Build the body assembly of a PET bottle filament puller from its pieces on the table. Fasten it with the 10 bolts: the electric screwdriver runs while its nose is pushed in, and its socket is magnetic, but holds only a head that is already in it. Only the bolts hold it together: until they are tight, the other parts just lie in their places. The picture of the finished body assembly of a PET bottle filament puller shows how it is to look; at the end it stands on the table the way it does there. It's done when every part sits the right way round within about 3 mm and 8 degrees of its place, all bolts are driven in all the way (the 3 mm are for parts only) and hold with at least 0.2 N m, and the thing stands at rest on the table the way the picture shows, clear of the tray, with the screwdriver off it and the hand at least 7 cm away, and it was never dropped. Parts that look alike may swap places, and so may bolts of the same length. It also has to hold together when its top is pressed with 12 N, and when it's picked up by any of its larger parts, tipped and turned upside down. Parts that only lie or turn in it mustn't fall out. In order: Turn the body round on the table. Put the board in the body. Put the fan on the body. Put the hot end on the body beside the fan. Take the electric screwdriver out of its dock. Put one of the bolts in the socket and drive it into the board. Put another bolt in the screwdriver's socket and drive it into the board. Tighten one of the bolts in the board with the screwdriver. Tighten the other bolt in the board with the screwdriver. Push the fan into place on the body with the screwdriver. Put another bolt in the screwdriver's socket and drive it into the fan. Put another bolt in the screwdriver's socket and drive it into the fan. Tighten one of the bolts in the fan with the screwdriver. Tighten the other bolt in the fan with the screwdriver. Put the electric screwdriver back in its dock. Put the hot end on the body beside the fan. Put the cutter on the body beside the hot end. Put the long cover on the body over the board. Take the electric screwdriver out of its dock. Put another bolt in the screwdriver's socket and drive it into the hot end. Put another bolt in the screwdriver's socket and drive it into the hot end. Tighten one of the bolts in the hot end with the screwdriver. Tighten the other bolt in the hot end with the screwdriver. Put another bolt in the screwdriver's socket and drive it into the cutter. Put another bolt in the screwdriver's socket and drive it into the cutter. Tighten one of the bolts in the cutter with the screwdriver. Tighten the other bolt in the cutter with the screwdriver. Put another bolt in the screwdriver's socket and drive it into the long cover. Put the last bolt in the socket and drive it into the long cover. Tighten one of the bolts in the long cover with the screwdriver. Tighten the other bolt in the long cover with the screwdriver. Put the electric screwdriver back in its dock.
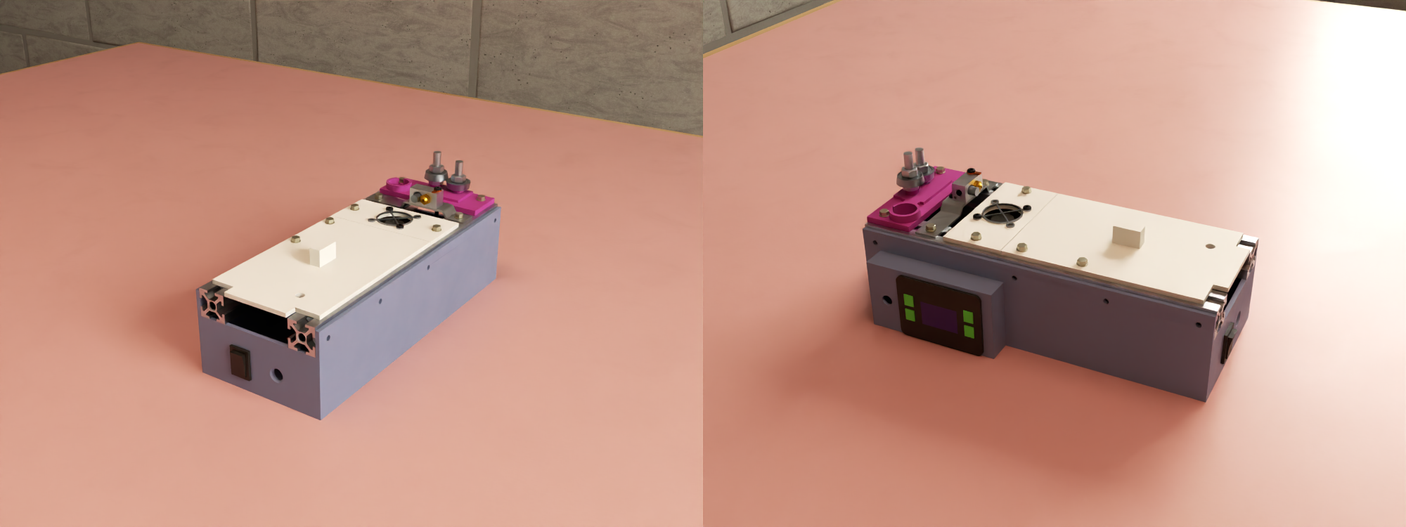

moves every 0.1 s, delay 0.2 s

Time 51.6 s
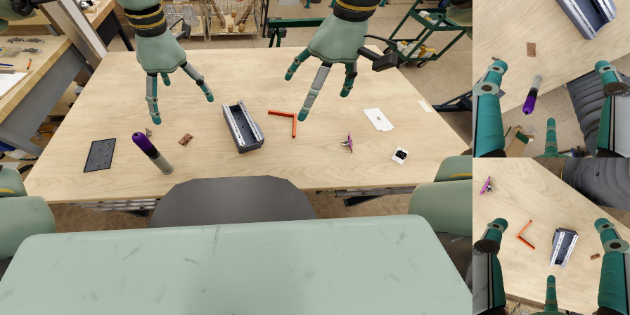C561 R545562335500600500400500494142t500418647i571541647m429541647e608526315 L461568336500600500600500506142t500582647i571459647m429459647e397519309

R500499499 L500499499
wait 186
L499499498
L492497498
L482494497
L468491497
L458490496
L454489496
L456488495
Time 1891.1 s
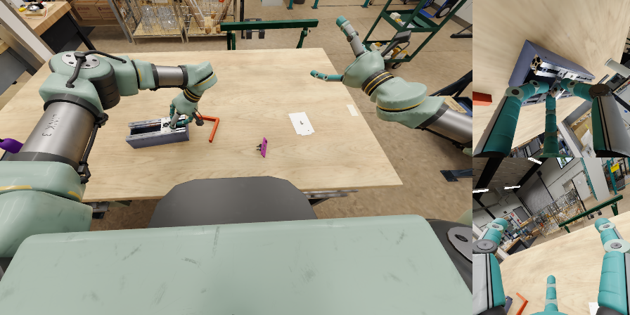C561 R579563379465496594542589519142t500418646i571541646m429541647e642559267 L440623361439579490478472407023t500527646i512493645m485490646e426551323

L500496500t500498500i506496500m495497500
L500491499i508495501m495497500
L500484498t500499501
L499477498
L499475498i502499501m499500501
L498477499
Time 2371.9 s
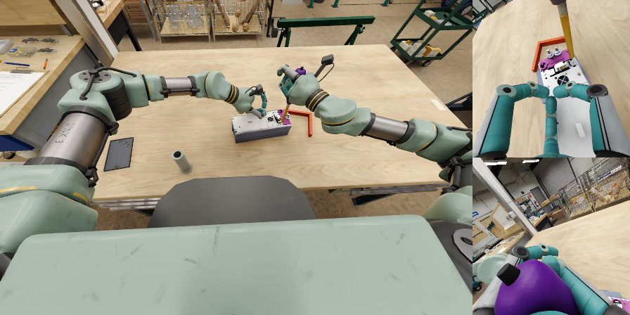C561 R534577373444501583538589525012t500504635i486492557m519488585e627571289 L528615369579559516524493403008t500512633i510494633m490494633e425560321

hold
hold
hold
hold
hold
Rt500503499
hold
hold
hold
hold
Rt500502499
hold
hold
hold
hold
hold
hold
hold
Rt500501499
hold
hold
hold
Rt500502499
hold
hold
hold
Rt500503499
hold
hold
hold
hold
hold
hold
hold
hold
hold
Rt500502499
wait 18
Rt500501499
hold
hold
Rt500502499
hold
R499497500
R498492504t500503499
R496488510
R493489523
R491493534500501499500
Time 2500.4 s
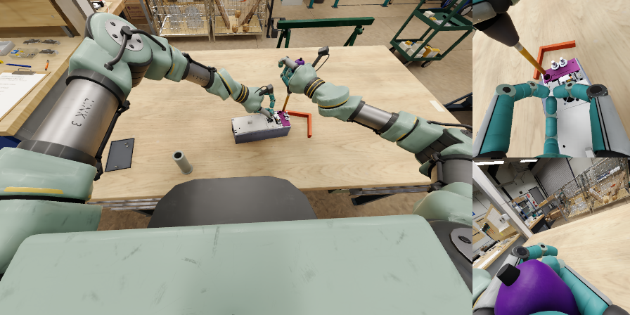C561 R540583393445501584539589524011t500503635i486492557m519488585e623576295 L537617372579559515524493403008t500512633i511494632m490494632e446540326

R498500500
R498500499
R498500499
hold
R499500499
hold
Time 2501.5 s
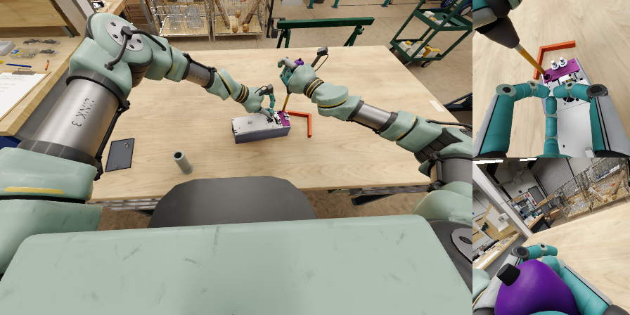C561 R540583394445502584540589524011t500502636i486492557m519488585e622576295 L537617372579559515524493403008t500512633i511494632m490494632e447540326

hold
hold
hold
Rt500503499
hold
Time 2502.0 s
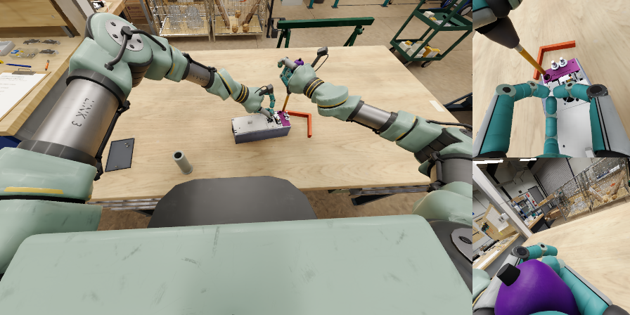C561 R540583394445502584540589524012t500503636i486492557m519488585e622576295 L537617372579559515524493403008t500512633i511494632m490494632e447540326

hold
hold
Rt500504497
Rt500502499
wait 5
Rt500502499
hold
Rt500503497
Rt500501499
hold
hold
hold
hold
R498500498t500502499
R499501498
Rt500503499
R499501499
hold
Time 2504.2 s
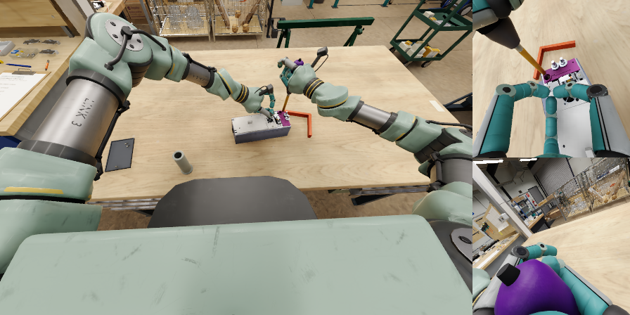C561 R540584394445502584540589524011t500502636i486492557m519488585e622576295 L537617372579559515524493403008t500512633i511494632m490494632e447540326

hold
hold
hold
Rt500504497
Rt500502498
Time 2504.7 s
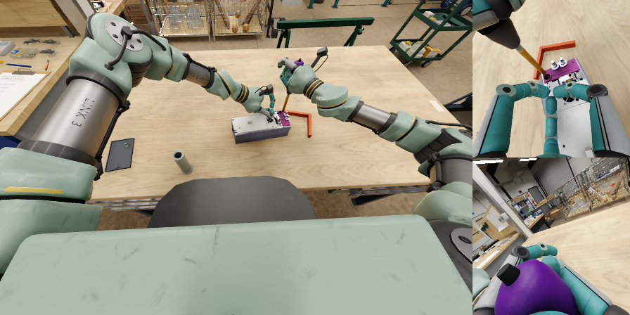C561 R540584394445502584540589524011t500502636i486492557m519488585e622576295 L537617372579559515524493403008t500512633i511494632m490494632e447540326

Rt500502499
hold
hold
hold
hold
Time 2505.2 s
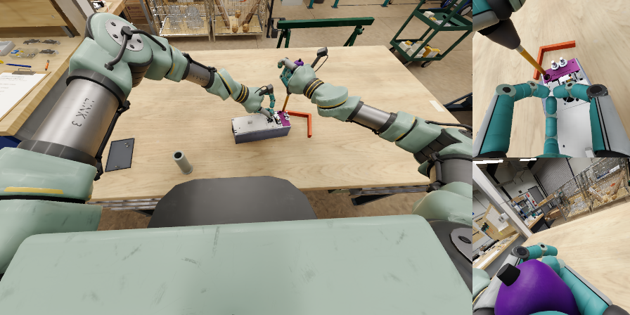C561 R540584394445502584540589524011t500502636i486492557m519488585e622576295 L537617372579559515524493403008t500512633i511494632m490494632e447540326

hold
hold
hold
hold
hold
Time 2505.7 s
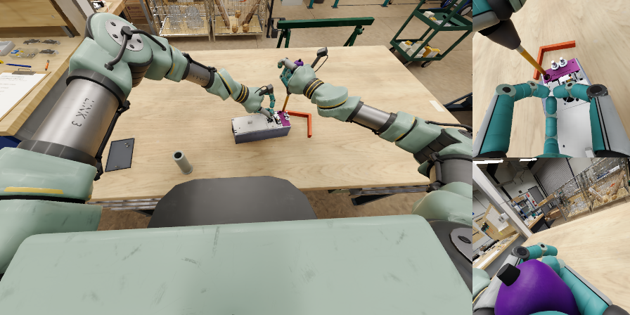C561 R540584394445502584539589524011t500502636i486492557m519488585e622576295 L537617372579559515524493403008t500512633i511494632m490494632e447540326

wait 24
Rt500501499
hold
hold
Rt500502499
hold
R498499498
R499498498t500503499
hold
R499496498
R500488497
R500480497
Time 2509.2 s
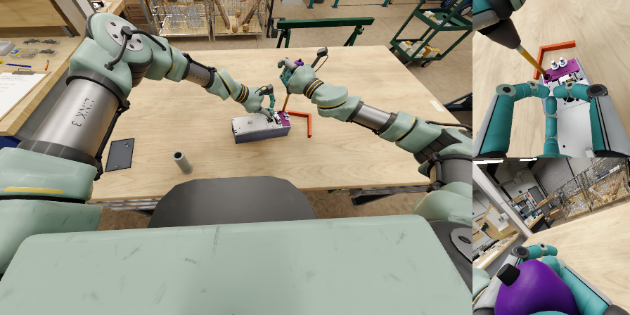C561 R540584394445502584539589524011t500502636i486492557m519488585e622576295 L537617372579559515524493403008t500512633i511494632m490494632e447540326

R500479497
hold
R499495498
Rt500502499
hold
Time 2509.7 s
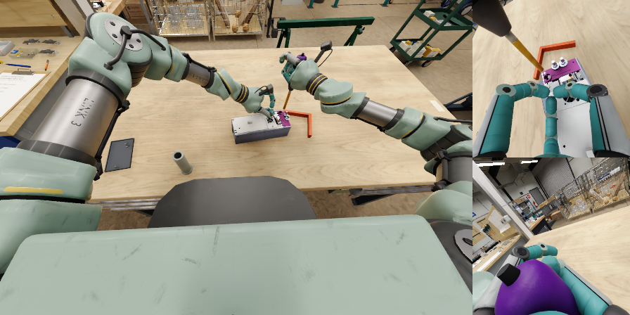C561 R540579393445501584539589525011t500502636i486492557m518488585e623573295 L537617372579559515524493403008t500512633i511494632m490494632e446540326

hold
hold
hold
hold
hold
hold
hold
Rt500501499
hold
hold
hold
hold
Rt500502499
hold
hold
Rt500503499
hold
hold
hold
hold
hold
Rt500502499
hold
hold
hold
hold
hold
hold
hold
Rt500501499
hold
hold
hold
hold
Rt500502499
hold
hold
hold
Rt500503499
hold
hold
hold
hold
hold
hold
Rt500502499
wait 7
Rt500501499
hold
hold
hold
Ri527521465
hold
Rt500502499
hold
hold
Rt500503499
hold
hold
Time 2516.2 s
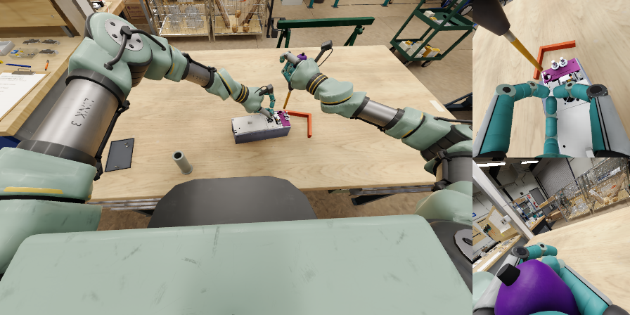C561 R540579393445500584539589525011t500502636i486492557m518488585e623573295 L537617372579559515524493403008t500512633i511494632m490494632e446540326

hold
hold
hold
Rt500502499
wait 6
R498493499 L495498498501501501500t500501500i501499500m499499500
R498484498t500501499 L486497496503503502500
R490476498 L473496494505505505500t500502500i502499500m498499500
R475474497 L460495492508508507500t500502500i501499500
R459475497 L451494491510510510500t500502500i502499500m498499500
R447477497 L444495491511512511500
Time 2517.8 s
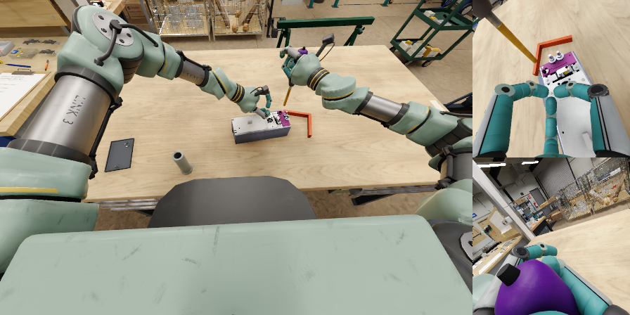C561 R538573393445500584539589525011t500502636i486492557m518488585e623570296 L531617370577562515520498402011t500513633i512494632m489493632e443537325

R443479497 L442496491511513512500t500502500i502499500m498499500
R442480496t500502499 L441499491511514512500
R442482496 L442500491511515512500
R443482496 L443501490510515512500e473488490
R442482495t500503499 L443501490510515512500e469492489
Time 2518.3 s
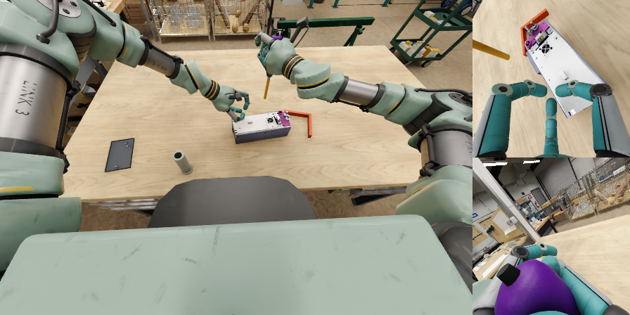C561 R515564392445500584539589525011t500502636i486492557m518488585e612564309 L506616367568572512500517402016t500516633i514492632m486492632e431526322

R441482494 L442502489509515511500e465496488
R440481494 L441501489509516511500e464498487
R441481495 L441502489508516511500e465500486
R442480496 L441503489508516512500e466503485
R443480495 L442503490508517512500
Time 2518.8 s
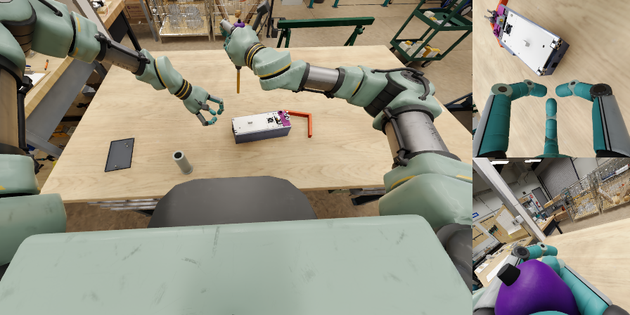C561 R489557390445500584539589525011t500502636i486492557m518488585e591561323 L479617363557582509472530409016t500516633i514492632m486492633e415521316

R443480495499500500500t500502499 L442504491507517511500
R444480496 L442505490507517511500
R447481497 L442505490506517511500e467512484
R452483496i525520463 L443505489506518511500e466516482
R461485496 L443506489505518510500e466520481
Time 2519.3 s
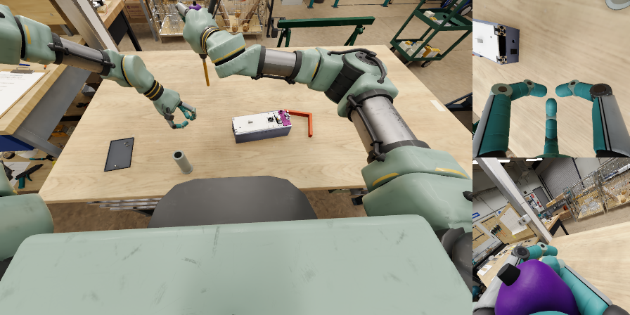C561 R460548386445501583538589525011t500502636i486492557m518488585e564556327 L449620355544589506444533424016t500516633i514492632m486492633e398521305

R472489496 L443508489504518510500e469523481
R483491497 L444507491504518510500e471524481
R492495498 L445507492504518511500e474525482
L444507492503519511500e477525482
Rt500501499 L444509491503519510500e480526484
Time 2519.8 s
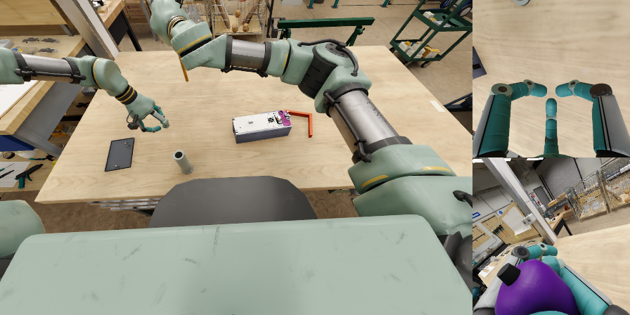C561 R445544385445501583539589525011t500502636i486492557m518488585e547552328 L423624351531595502421527445016t500516633i514492632m486492633e382529295

Re498506500 L444511490502519509500e483526485
L444512490501518509500e485526486
L447513490501517509500e489523489
L453510491501516508500
L462510492501513507500
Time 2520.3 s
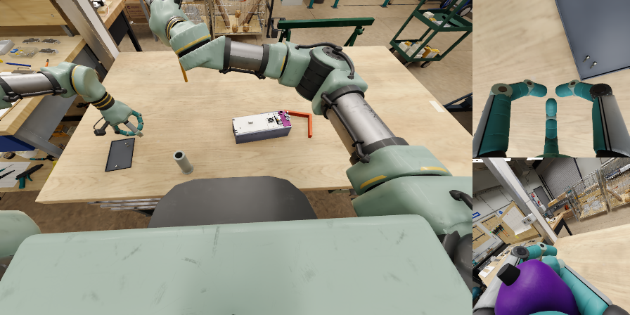C561 R444544385445501583538589525011t500502636i486492557m518488585e546553328 L394630347516599498404515475016t500516633i514492632m486492633e371543284

Rt500502499 L473505495501510505500
L483503497500506504500
L492501498
Rt500503499 L498499499500501501500
hold
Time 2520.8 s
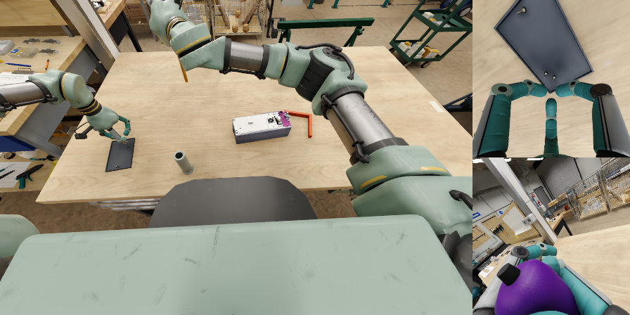C561 R445545385445501583538589525010t500502636i486492557m518488585e546554328 L382634345509600497401508489016t500516633i514492632m486492633e369545282

hold
hold
hold
Rt500503498
hold
hold
hold
Rt500501500
hold
hold
Rt500502499
Rt500502499
hold
hold
hold
Rt500502498
hold
hold
Rt500501500
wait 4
Rt500503499
Rt500503498
hold
Rt500503498
Rt500503498
Rt500502500
L501503499
L502511499
Rt500503498 L502517499500501500500
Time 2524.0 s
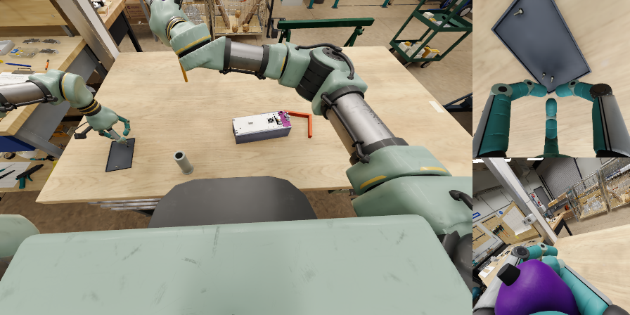C561 R444545385445501583538589525011t500502635i486492557m518488585e546554328 L381634345508600497401508489016t500516633i514492632m486492633e369545282

Rt500502499 L502517498
L501513499
Rt500501500 L502510498
Rt500502499 L502507499
L501503498
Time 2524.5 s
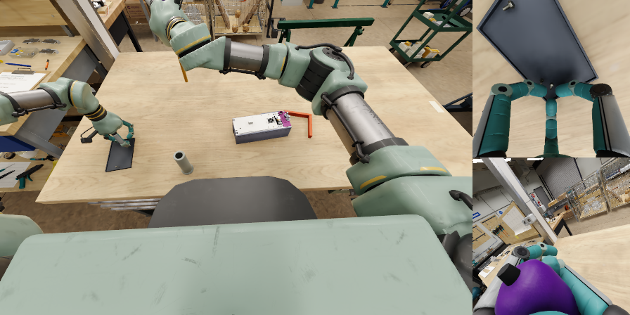C561 R444545385445501583538589525011t500502636i486492557m518488585e546554328 L381642345508600496401508490016t500516633i514492632m486492633e371549284

hold
Lm499499503
Rt500502498 Lm499498503
Rt500501500
Lm498498504
hold
Rt500502498 Lm497498504
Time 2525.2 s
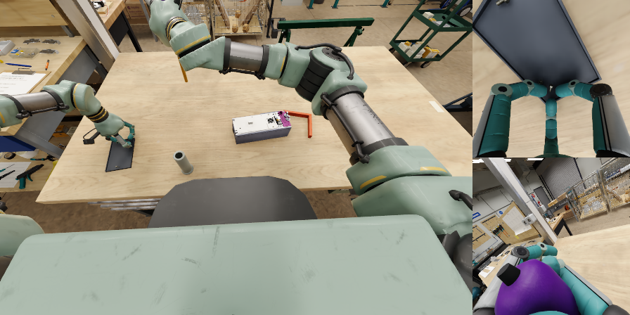C561 R444545385445501583538589525010t500501636i486492557m518488585e546554328 L381643345508600497401508490016t500516633i514492632m487492631e370550284

Lm497498504
Rt500502498
Rt500502499 Lt500497500i497501500m500500503
Rt500501500 Lt500498499i497501499m501501500
Lt500496498i495503497m504503498
Rt500502500 Lt500495497i493504496m507504497
hold
Rt500503498 Lt500496499
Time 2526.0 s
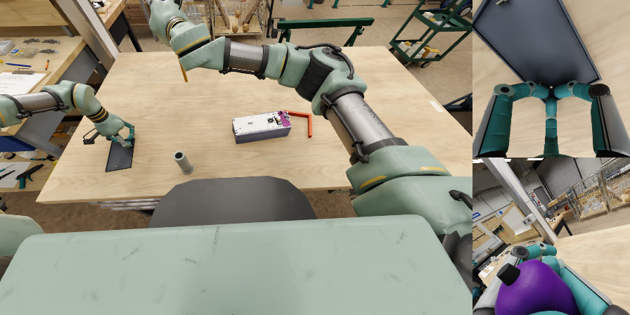C561 R444545385445501583538589525010t500501636i486492557m518488585e546554328 L381643345508600497401508490006t500512631i509495630m491495629e370550284

Li497502498m503501499
Lt500499501i499500500m500500501
Rt500503498
Rt500502500 Lt500499500i499501500m500500501
Li498501500m501501500
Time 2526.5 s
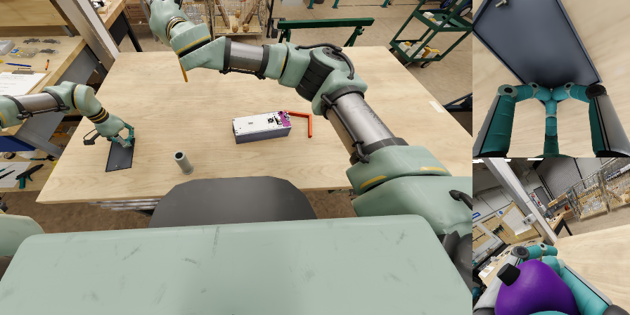C561 R444545385445501583538589525011t500502635i486492557m518488585e546554328 L381643345508600497401508490001t500509630i507496630m494496629e371550284

hold
Rt500503498
Rt500502499 Lt500498500i498501499
Ri526520463
Lm502501500
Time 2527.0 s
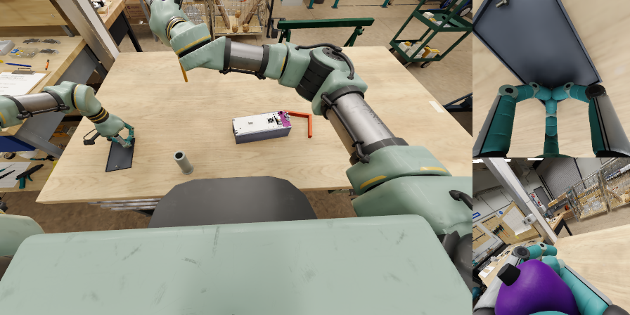C561 R444545385445501583538589525011t500502636i486492557m518488585e546554328 L382643345508600497401508490000t500509631i507496631m494496630e371550284

Rt500502499 Li497502499
hold
Lt500498499i497502498
hold
Rt500502498
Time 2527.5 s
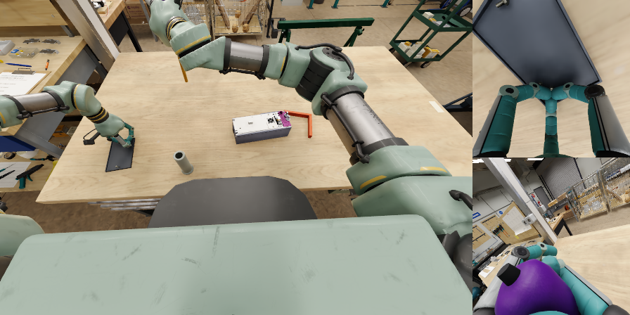C561 R444545385445501583538589525011t500502636i486492557m518488585e546554328 L381643345508600497401508490000t500508631i507496632m494496631e371550284

hold
Rt500501500 L501496499
L501493499
L502493499
hold
Rt500502498 L501497498
hold
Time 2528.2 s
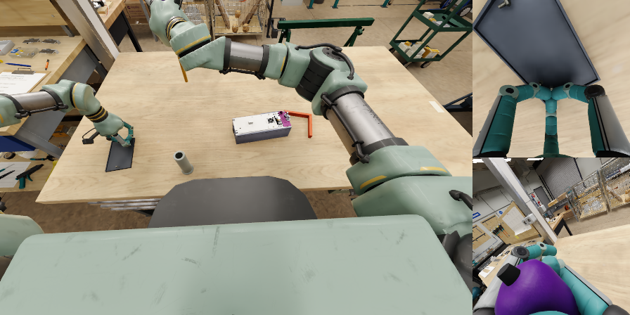C561 R444545385445501583538589525010t500501637i486492557m518488585e546554328 L382642345508600497401508490000t500508631i507496631m494496631e370549284

Rt500502499
Rt500503499
Rt500503498
Rt500502499
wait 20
L502494499
Rt500502499 L502487499
L504477498501498499500
L506468498501495498500
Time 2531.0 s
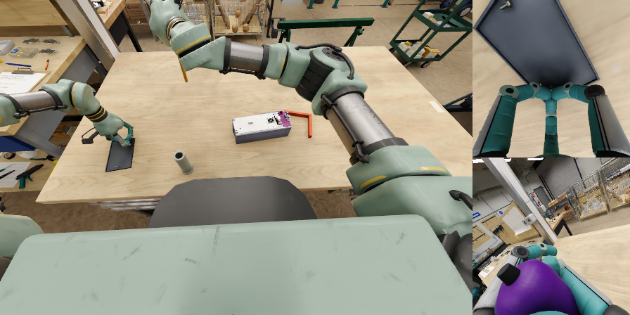C561 R444545385445501583538589525011t500502636i486492557m518488585e546554328 L382641345508600497401508490000t500508631i507496631m494496631e370548284

L514466499501486493500
L524470502502475486500
L532475503502467480500
L535478503502464478500m503502499
L536479503500465476500
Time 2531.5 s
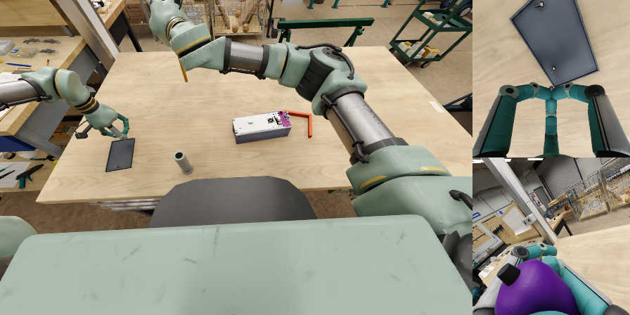C561 R444545385445501583538589525011t500502636i486492557m518488585e546554328 L386630345517599500405516475000t500508631i507496631m494496631e367544279

L537480503498465475500i497502498
L538480503495466474500
L538480503493467472500t500497499
L537480503491469471500
L536481503490471470500
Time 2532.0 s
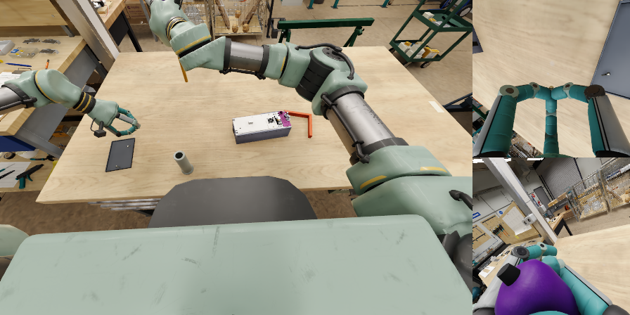C561 R444545385445501583538589525011t500502636i486492557m518488585e546554328 L403621348547587517444544430000t500508632i507496632m494497631e363548271

L536481503488473469500i496502497m503502498
L537481503486475468500
Rt500503499 L539481503484477467500e501512500
L539481504483479466500
L538481505482482466500
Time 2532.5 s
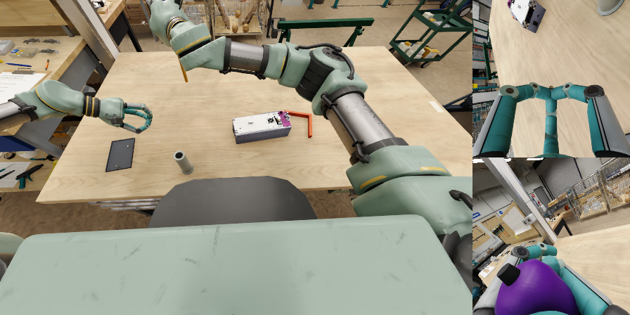C561 R444545385445501583538589525011t500502636i486492557m518488585e546554328 L421612350571563532503542409000t500508632i507496632m494496631e361554266

Rt500503498 L538483504481484465500
L538482504480487464500
L538482503480489464500
L538481504480492464500
Rt500501500 L540482505481494466500e512528516
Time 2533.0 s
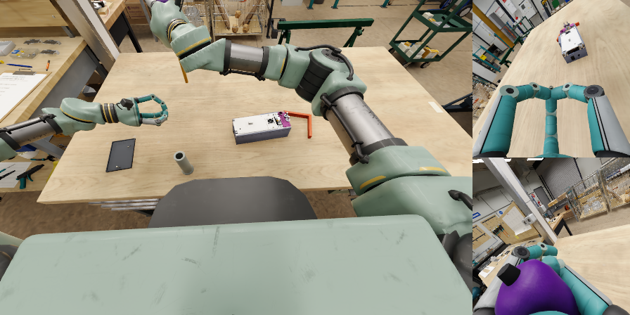C561 R444546385445501583538589525011t500503636i486492557m518488585e546555328 L438604353586530541542501409000t500508632i507496632m494496631e362562267

L540486508485496473500
Rt500501500 L539491511490497483500e516516525
Rt500502499 L533493512
L526496510
L516498506
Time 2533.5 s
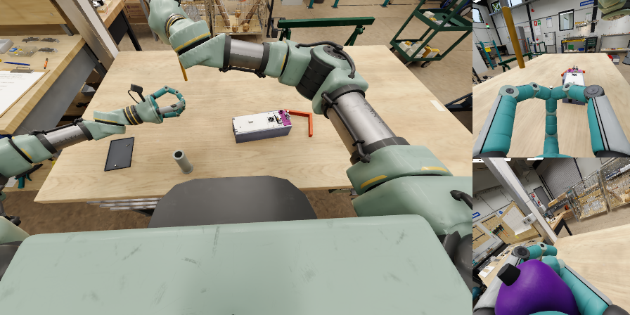C561 R444544385445501583538589525011t500502636i486492557m518488585e546553328 L456595357589500545540457419000t500508632i507496632m494496631e367571274

Rt500501500
Rt500502499 L502499500
L501499499
hold
hold
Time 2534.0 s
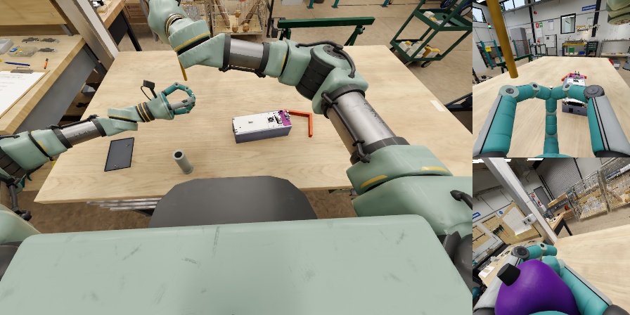C561 R444544385445501583538589525011t500502636i486492557m518488585e546553328 L462594360589499545540455420000t500508632i507496632m494496631e370572279

hold
Rt500501500
hold
Rt500502498
Rt500502498
hold
hold
Rt500501500
hold
hold
hold
Rt500503498
hold
hold
Rt500501500
Rt500501500
hold
hold
Rt500504498
Rt500503498
Rt500503498
Rt500503498
Rt500501500
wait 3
R504499495
R508500488t500503499
R512502481t500503498
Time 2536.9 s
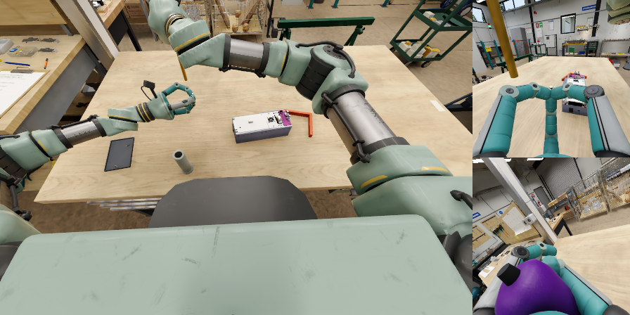C561 R444544385445501583538589525010t500501636i486492557m518488585e546553328 L462594360589499545540455420000t500508632i507496632m494496631e370572279

R514502475500501500500
R515501475t500503498
R512501479t500501500
R508500486t500501500 L501498499
hold
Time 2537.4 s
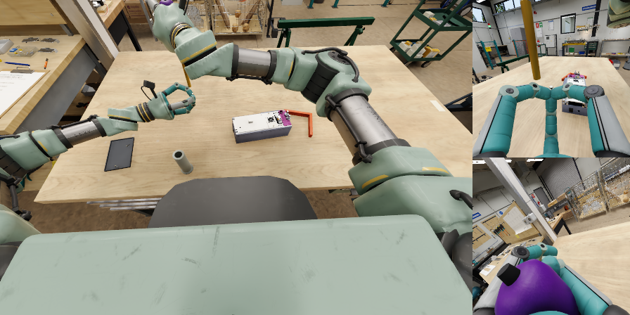C561 R449545378445500584538589525011t500502635i486492557m518488585e550557328 L462594360589499545540455420000t500508632i507496632m494496631e370572279

R502498497
R502498498499500499500t500503498
hold
hold
hold
